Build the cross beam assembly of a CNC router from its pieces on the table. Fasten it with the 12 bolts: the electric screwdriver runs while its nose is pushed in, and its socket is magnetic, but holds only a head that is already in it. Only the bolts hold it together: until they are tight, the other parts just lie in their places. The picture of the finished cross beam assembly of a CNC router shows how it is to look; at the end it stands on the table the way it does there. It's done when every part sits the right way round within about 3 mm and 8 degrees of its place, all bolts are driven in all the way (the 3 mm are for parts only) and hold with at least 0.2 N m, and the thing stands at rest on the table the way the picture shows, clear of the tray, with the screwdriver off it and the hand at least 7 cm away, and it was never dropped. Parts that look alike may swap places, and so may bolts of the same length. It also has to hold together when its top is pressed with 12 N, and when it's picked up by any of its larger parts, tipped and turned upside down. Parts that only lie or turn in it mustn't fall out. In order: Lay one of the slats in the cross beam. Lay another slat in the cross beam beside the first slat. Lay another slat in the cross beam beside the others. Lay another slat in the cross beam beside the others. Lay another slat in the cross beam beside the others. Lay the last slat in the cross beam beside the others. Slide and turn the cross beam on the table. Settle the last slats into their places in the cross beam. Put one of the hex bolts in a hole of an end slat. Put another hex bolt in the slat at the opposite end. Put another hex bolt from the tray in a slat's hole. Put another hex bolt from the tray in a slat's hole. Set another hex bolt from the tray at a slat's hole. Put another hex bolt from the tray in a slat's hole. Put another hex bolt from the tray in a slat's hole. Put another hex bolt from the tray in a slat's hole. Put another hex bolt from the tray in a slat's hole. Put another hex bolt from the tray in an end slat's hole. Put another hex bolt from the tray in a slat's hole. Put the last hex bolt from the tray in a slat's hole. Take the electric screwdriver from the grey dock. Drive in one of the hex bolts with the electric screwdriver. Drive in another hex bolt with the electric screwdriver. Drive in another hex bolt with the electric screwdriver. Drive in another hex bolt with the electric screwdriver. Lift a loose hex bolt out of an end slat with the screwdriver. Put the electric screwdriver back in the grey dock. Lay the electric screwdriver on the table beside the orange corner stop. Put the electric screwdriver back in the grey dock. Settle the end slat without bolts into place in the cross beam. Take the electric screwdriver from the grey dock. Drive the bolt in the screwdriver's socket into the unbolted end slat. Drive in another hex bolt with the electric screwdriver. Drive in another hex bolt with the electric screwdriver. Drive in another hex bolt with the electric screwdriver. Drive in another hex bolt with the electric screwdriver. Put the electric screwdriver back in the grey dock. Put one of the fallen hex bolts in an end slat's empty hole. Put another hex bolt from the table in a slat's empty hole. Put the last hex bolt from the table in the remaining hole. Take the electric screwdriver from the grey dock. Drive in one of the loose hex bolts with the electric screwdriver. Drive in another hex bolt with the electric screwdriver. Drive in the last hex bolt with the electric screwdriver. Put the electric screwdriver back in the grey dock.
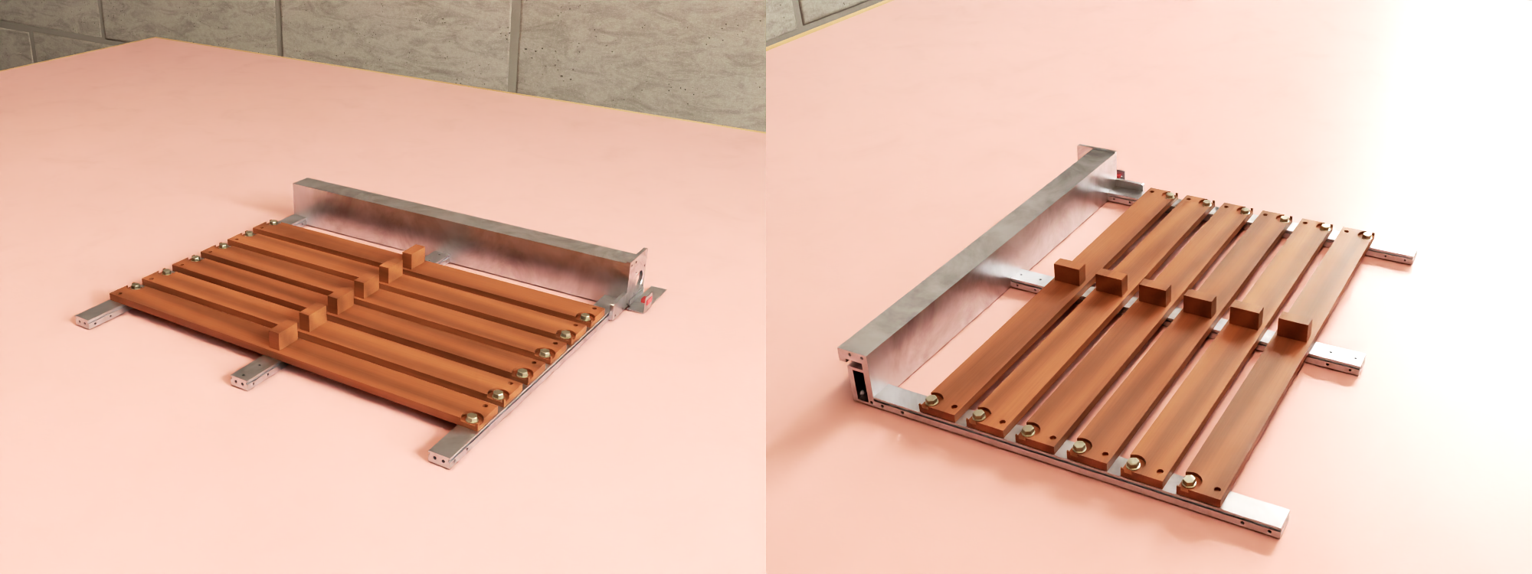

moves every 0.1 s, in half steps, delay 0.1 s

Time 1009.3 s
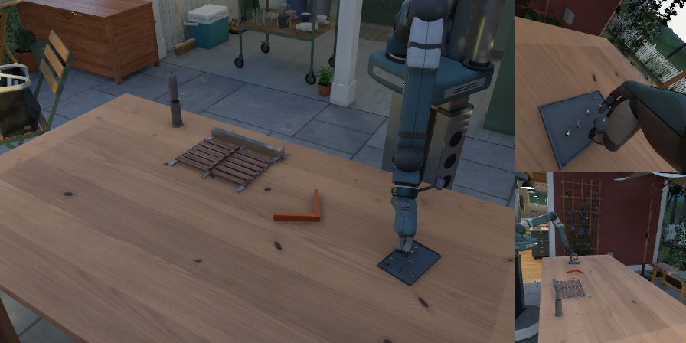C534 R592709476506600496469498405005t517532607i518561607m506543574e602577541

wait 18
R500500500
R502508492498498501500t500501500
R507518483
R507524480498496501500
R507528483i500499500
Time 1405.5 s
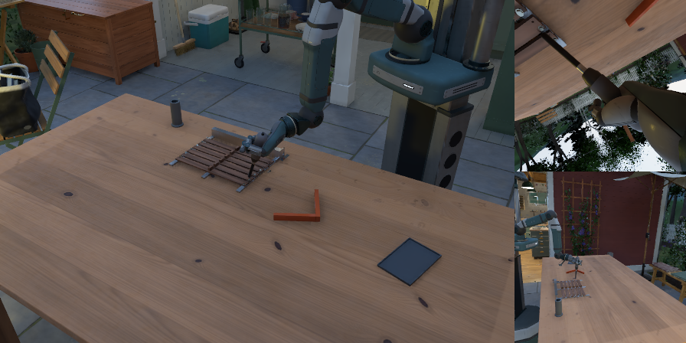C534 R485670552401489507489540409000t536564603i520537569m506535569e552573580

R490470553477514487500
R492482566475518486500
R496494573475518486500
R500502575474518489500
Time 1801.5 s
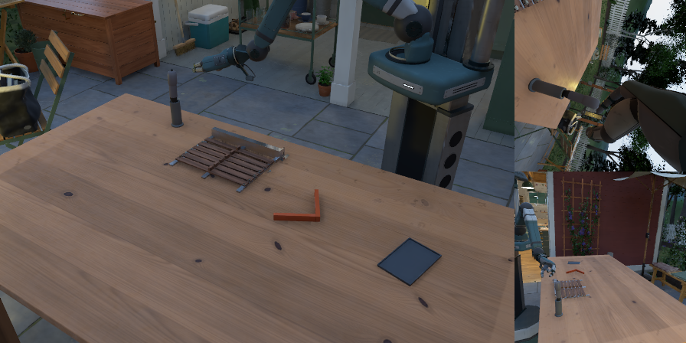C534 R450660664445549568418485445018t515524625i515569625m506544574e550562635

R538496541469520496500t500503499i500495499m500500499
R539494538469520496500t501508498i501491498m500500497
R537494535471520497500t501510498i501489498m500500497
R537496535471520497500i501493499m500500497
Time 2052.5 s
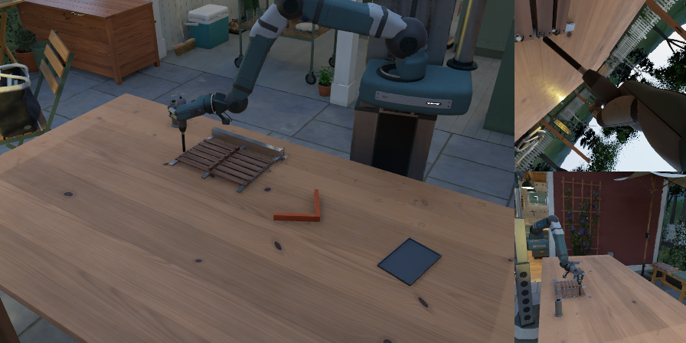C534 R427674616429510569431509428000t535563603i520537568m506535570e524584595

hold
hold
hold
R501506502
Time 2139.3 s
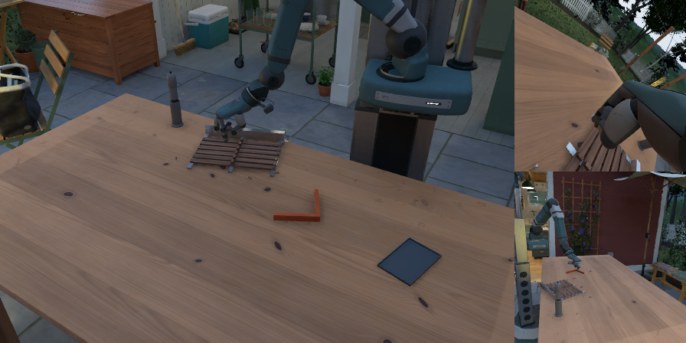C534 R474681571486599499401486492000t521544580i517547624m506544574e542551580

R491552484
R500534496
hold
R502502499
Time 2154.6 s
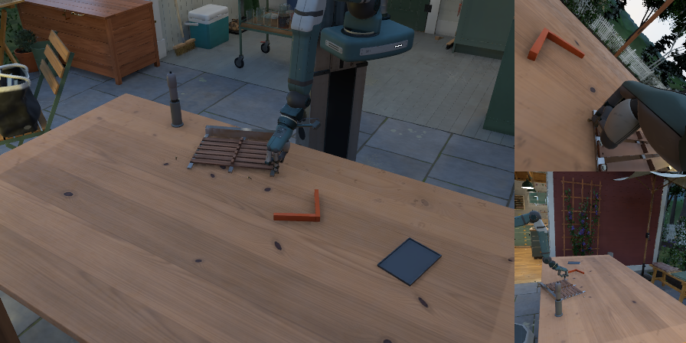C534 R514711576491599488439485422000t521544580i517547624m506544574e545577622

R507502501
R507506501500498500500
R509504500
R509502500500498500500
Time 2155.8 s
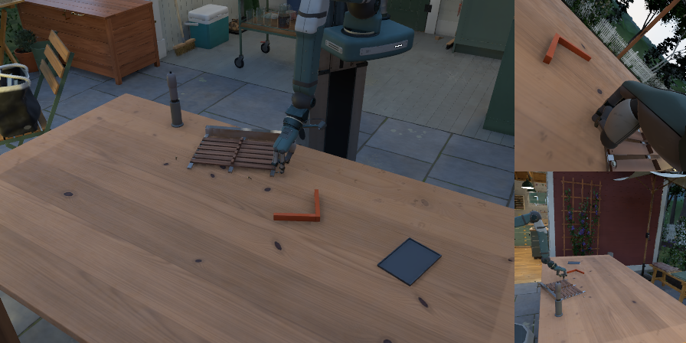C534 R519712576491599488442485420000t521544580i517549625m506544574e547577620

R504498500
R500492500
R496484500
R493478499
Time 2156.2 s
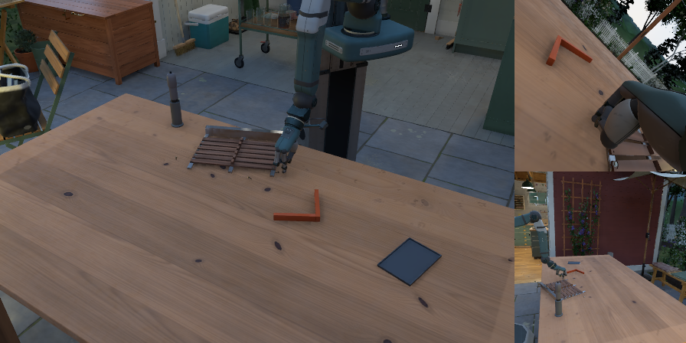C534 R520711576491599487442485420000t521544580i518547624m506544574e547577620

R487468500500502500500
R474456503500506500500
R471458504500506500500
R483476502
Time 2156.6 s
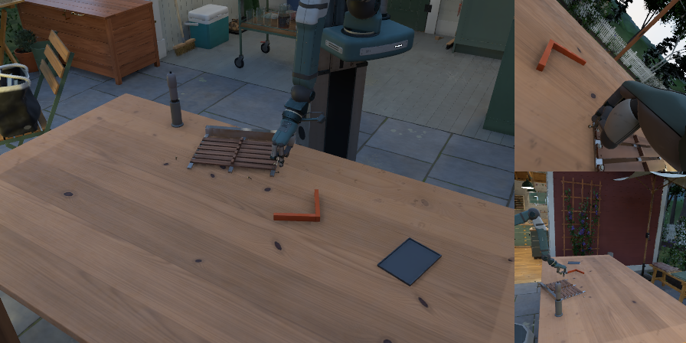C534 R517704576491599488441485421000t521544580i518547624m506544574e548570623

hold
hold
hold
hold
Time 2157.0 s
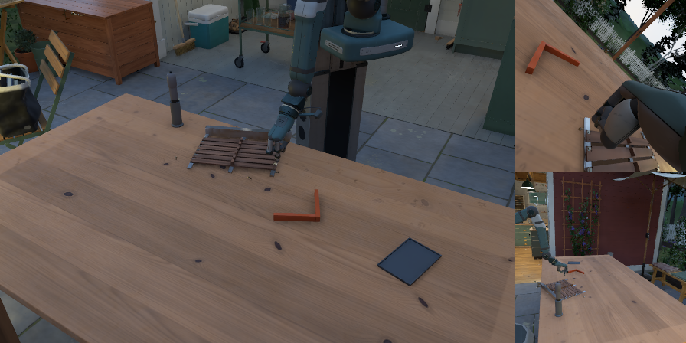C534 R515701576491599488440485422000t521544580i518547624m506544574e548568625

hold
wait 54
R501510506
R503526514500502500500
R504538516
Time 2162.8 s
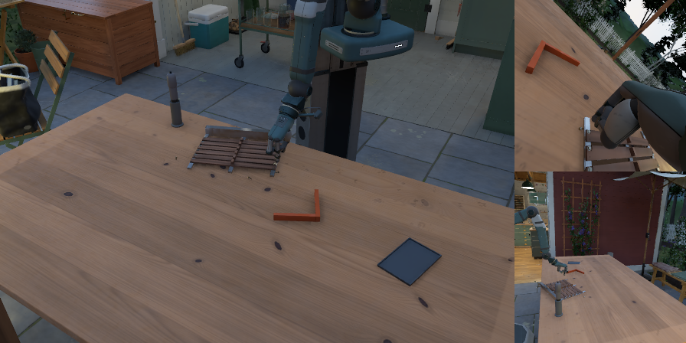C534 R515702577490599488440484422000t521544580i518547624m506544574e547569625

R503540514
R503536510
R502526504
R499516498
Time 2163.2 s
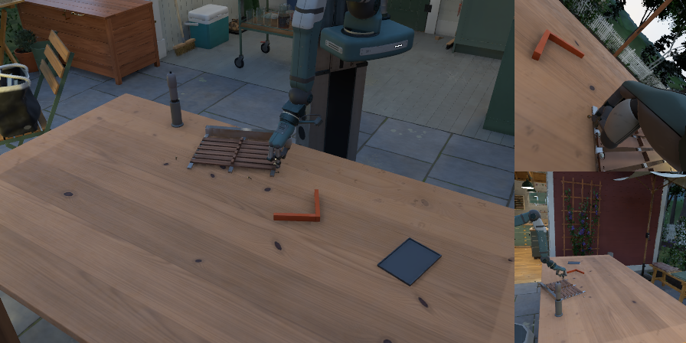C534 R515710580490599488439485422000t521544580i518547624m506544574e545576623

R498508492
R496500488
R497498490
R499500489
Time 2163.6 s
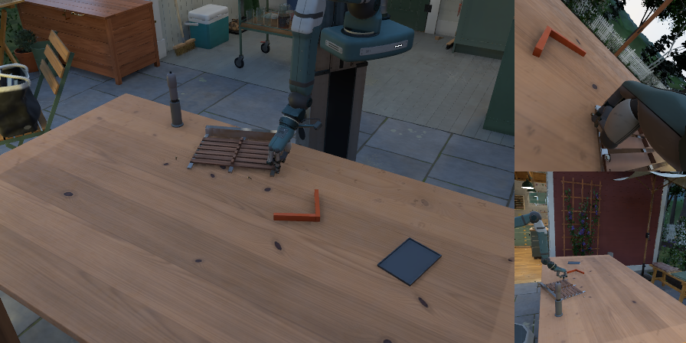C534 R515712578490599488439485422000t521544580i518547624m506544574e544578622

R499500489500498500500
R499500489
R499500489
R497500490
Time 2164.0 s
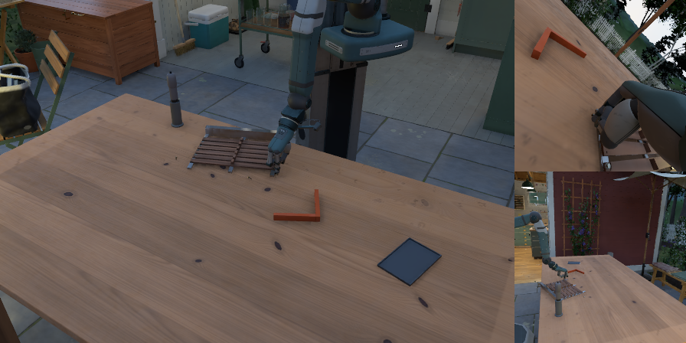C534 R515712576491599488440485422000t521544580i518547624m506544574e545578621

R496500488
R498500488500498500500
R501500488
R499500489
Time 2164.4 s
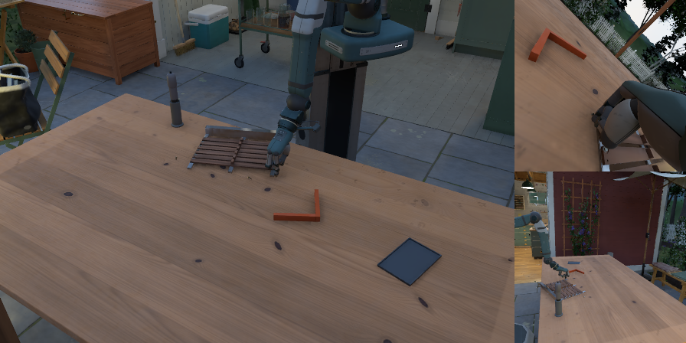C534 R514712573491599488440485421000t521544580i518547624m506544574e545579621

R498498488
R498498488500498500500
R498498488
R499500489
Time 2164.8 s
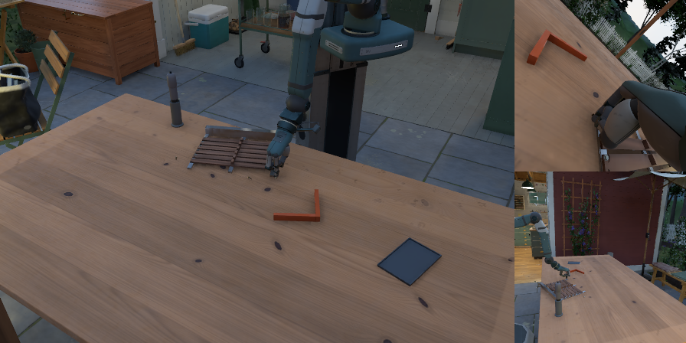C534 R514712571491599488441485421000t521544580i518547624m506544574e546579620

R499502489
R499500489
R497498490500498500500
R496498488
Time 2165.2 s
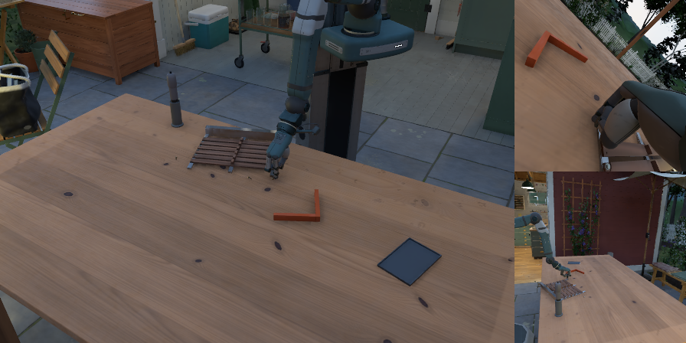C534 R513712569491599488441485421000t521544580i518547624m506544574e546580620

R498500488
R499500489
R499500489
R499496494
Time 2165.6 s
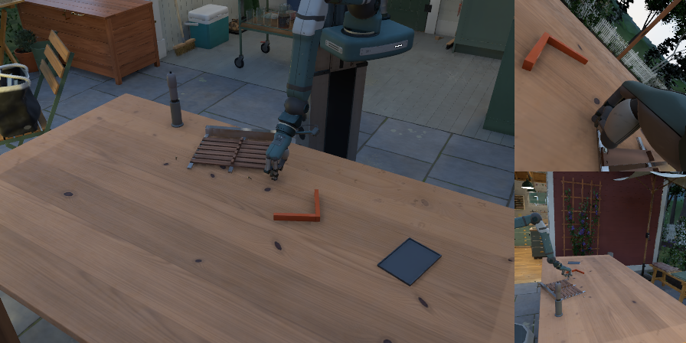C534 R513712566491599488442485420000t521544580i518547624m506544574e547580619

R500490500
R498480505
R496472509
R482462509500504500500
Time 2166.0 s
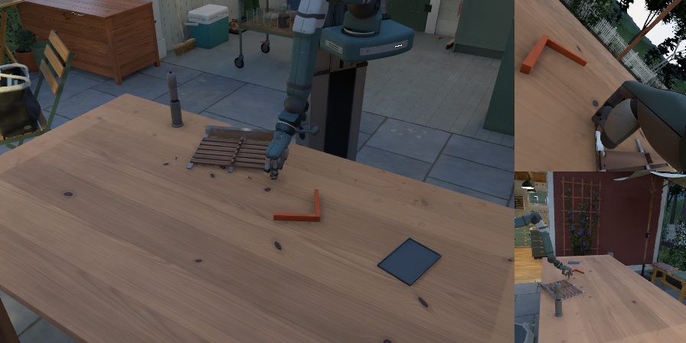C534 R512710566491599488442485420000t521544580i518547624m506544574e547578620

R463452507500506500500
R465462503500506500500
R483482502
hold
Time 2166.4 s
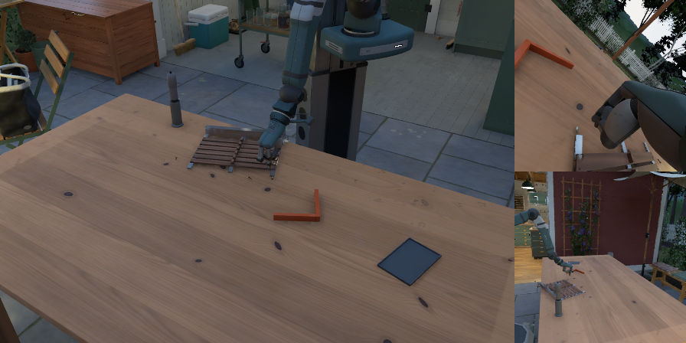C534 R507701567491599488439485422000t521544580i518547624m506544574e546572624

hold
hold
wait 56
R500504500
R500518504
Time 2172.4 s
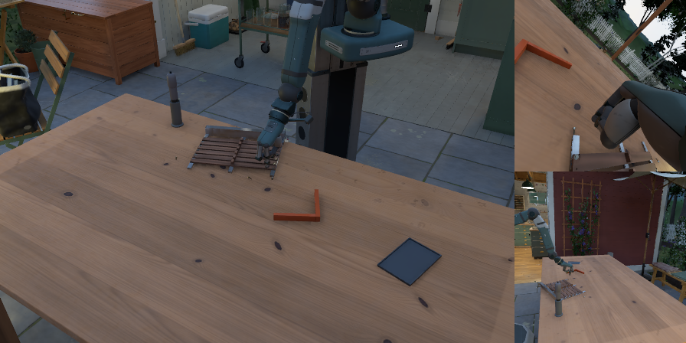C534 R506701567491599488439485422000t521544580i518547624m506544574e546571624

R502532508
R502540508
R502542508
R501532506500500500500
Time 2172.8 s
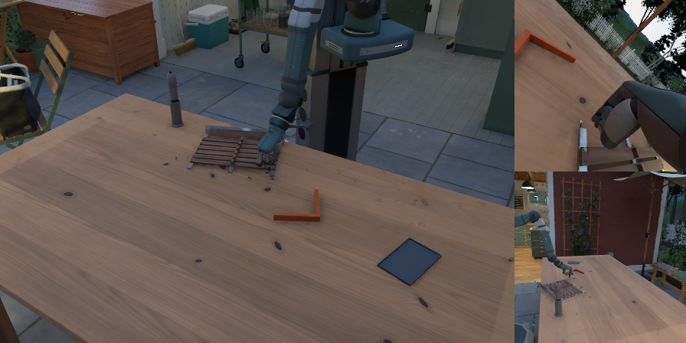C534 R507708569490599488439485422000t521544580i518547624m506544574e545576622

R502522504
R505512502
R509502500
R511500499500498500500
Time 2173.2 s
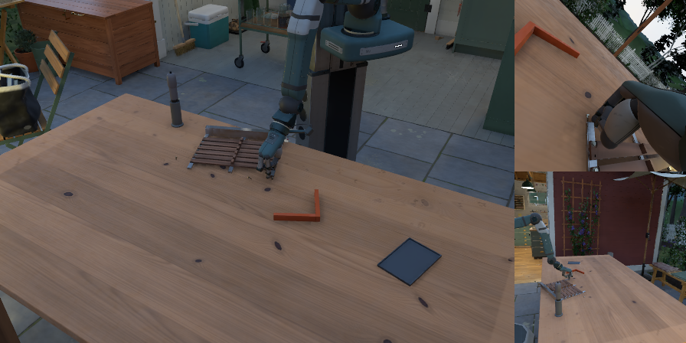C534 R507712569490599488439485422000t521544580i518547624m506544574e544581621

R510500497
R510500497500498500500
R510498497
R510498497500498500500
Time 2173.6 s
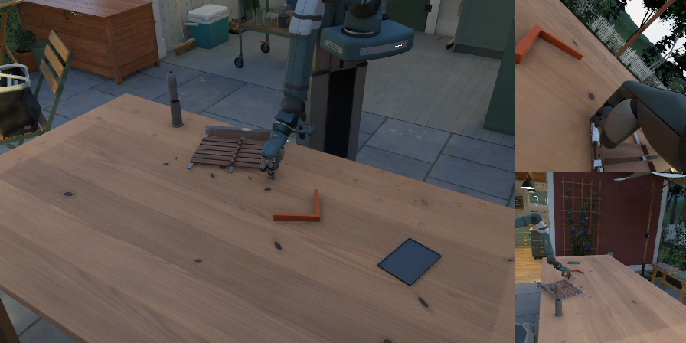C534 R510712569491599488440485422000t521544580i518547624m506544574e545580621

R510498497
R511500499500498500500
R511500499
R511500499500498500500
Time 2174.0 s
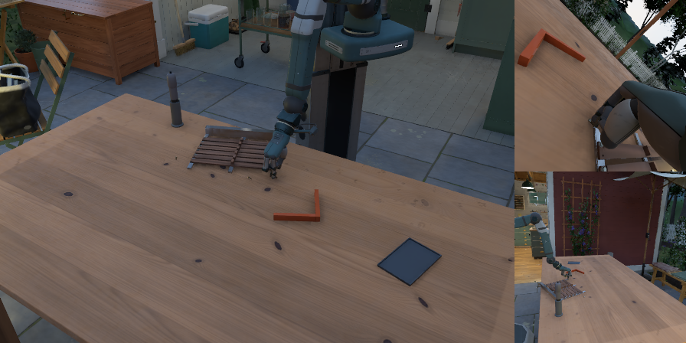C534 R512712568491599488441485421000t521544580i518547624m506544574e545580620

R510500497
R510500497500498500500
R511500499
R511500499500498500500
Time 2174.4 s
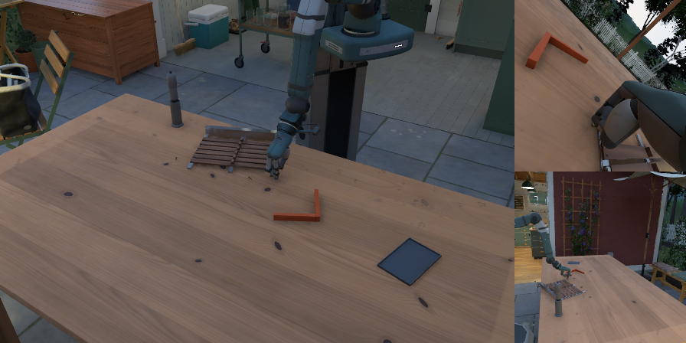C534 R514712568491599488442485420000t521544580i518547624m506544574e547580619

R510500497
R510500497500498500500
R511500499
R511500499500498500500
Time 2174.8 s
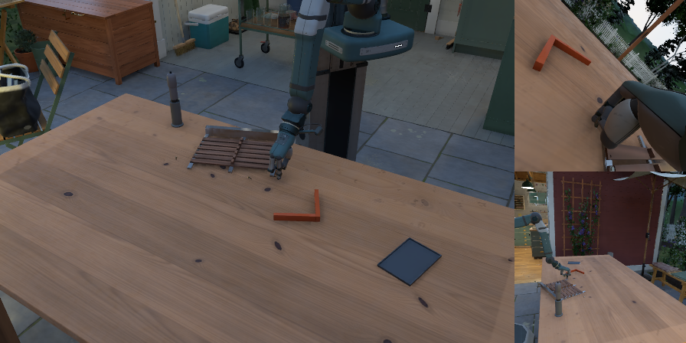C534 R516712568491599487443485419000t521544580i518547624m506544574e547580619

R511498499
R502492499
R494486501
R488478504500502500500
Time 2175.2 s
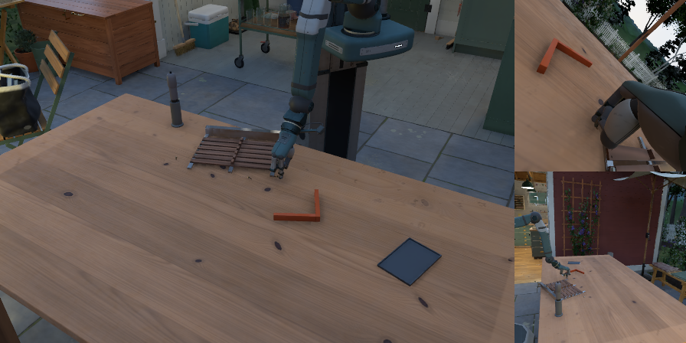C534 R517711567491599487444484419000t521544580i518547624m506544574e548579619

R485468506500504500500
R476454506500504500500
R470450507502506499500
R479466507
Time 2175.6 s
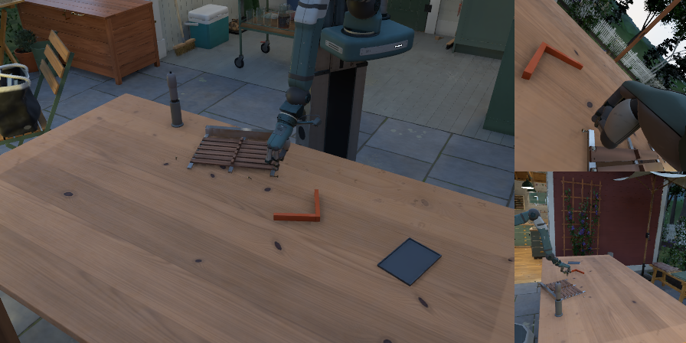C534 R513703569491599488441485420000t521544580i518547624m506544574e548573622

R492488502500502500500
hold
hold
hold
hold
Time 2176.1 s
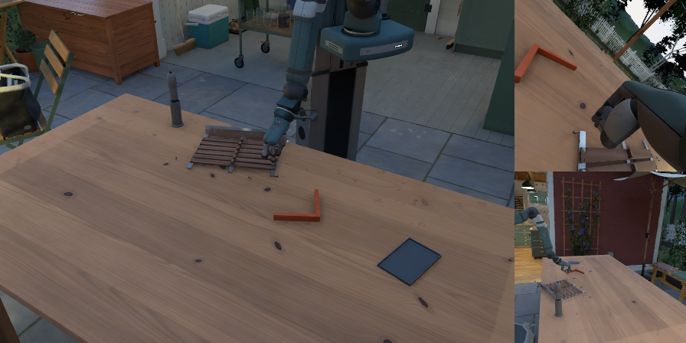C534 R511700569491599488440485421000t521544580i518547624m506544574e548569624

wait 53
R505506509
R512514523
R519524535500502500500
R523532542
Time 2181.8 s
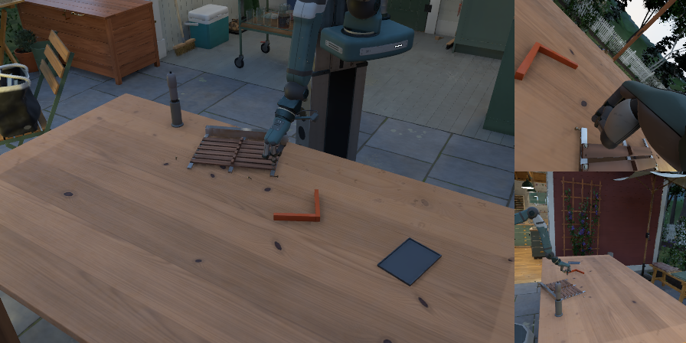C534 R512702571491599488440485421000t521544580i518547624m506544574e548570624

R521536539
R514536531500502500500
R506530520
R499524510
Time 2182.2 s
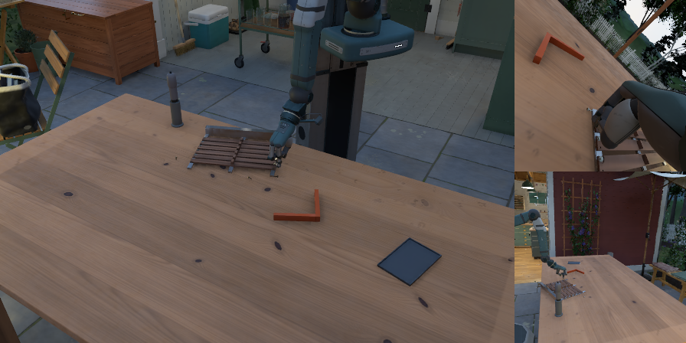C534 R516709579491599488439485422000t521544580i518547624m506544574e546574623

R496514502
hold
hold
hold
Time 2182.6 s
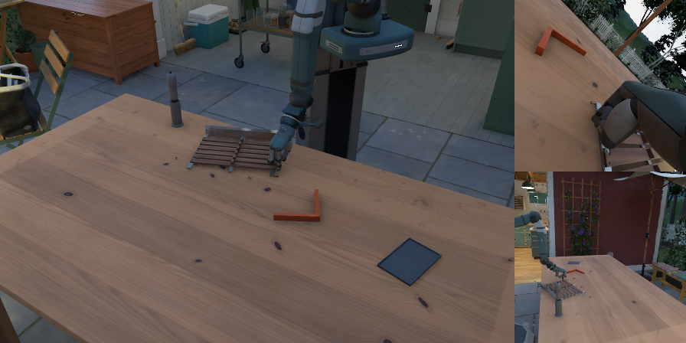C534 R516712580490599488439485422000t521544580i518547624m506544574e544577622

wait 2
R498500501
R494498501500502500500
R492498502
R492500502
R491500500500502500500
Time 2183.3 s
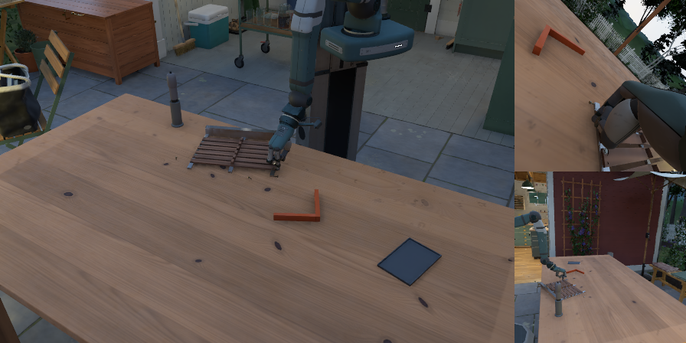C534 R515712581491599488438485423000t521544580i518547624m506544574e544577622

R491500500
R490500503i499503501
R490500503500502500500
R490500503i499504501
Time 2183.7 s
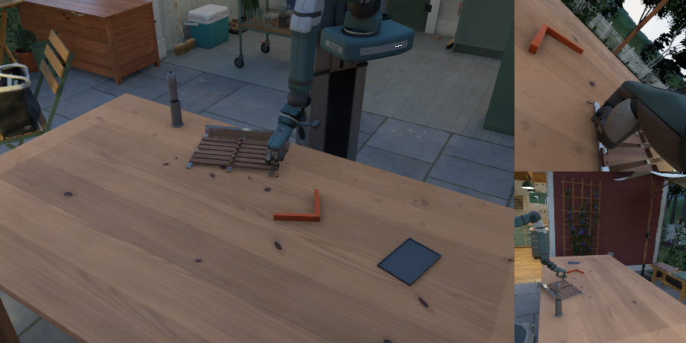C534 R514712581490599488437485423000t521544580i518545624m506544574e543577623

R488500504500502500500i499505501
R488500504
R490500503500502500500
R489500501
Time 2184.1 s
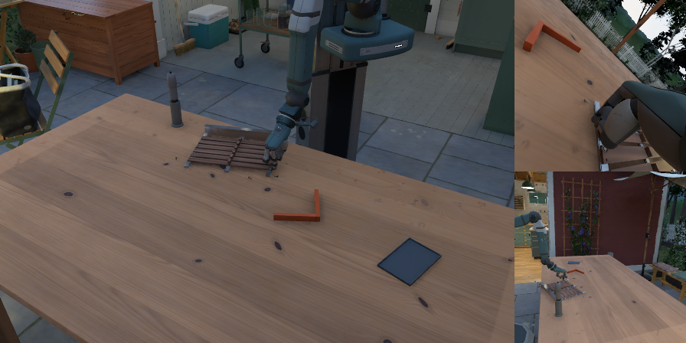C534 R512712581490599488436485424000t521544580i518545624m506544574e543577623

R489500501
R489500501500502500500
R491500500i499506502
R500498500
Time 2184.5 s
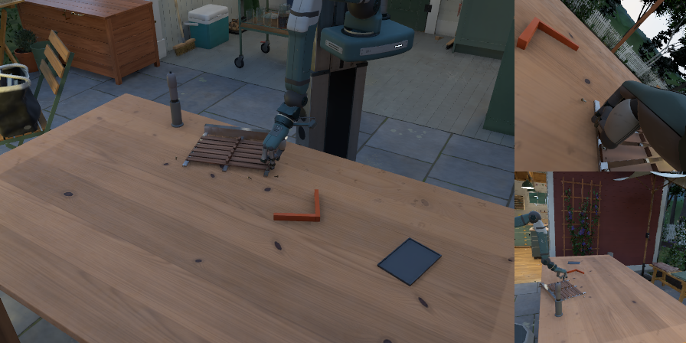C534 R510712581490599489435485425000t521544580i518545624m506544574e542578624

R508496498500498500500
R510484497i498506502
R506470499500498500500i500501500
R500460484500498500500i500498499
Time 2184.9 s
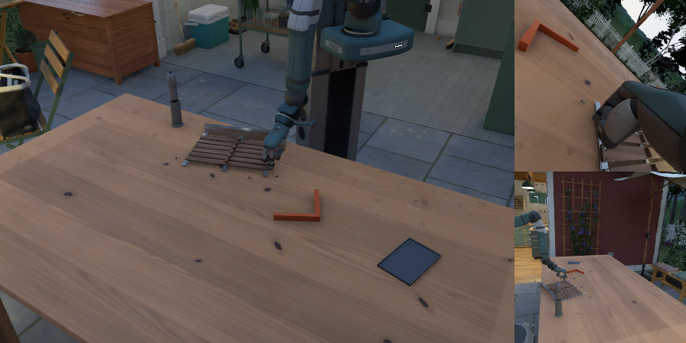C534 R511710581491599488436485425000t521544580i517551626m506544574e543576624

R493458461500496500500i501497499
R488462452500494500500i501497499
R490470456i500497499
R494480472500498500500
